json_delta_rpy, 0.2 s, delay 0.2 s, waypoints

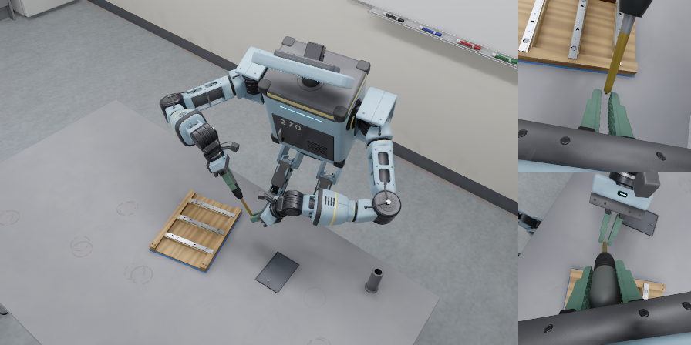R 471 -104 983, -1 58 -82, 87 41 28, 31. L 471 -5 859, 0 -65 -76, -100 0 0, 12. Base. Camera 1515 462 2212, -65 -29 -70, -47 88 7

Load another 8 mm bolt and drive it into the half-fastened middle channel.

{"right": {"position": {"x": 0.7, "y": -7.3, "z": 10.2}, "rotation": {"roll": -0.1, "pitch": 0.4, "yaw": -0.4}, "grip": 0.00}, "left": {"position": {"x": 0.1, "y": 3.6, "z": -4.5}, "rotation": {"roll": -0.1, "pitch": 0.1, "yaw": 0.1}}, "base": {"forward": 0.1, "left": 0.4, "turn_left": 0.0}}
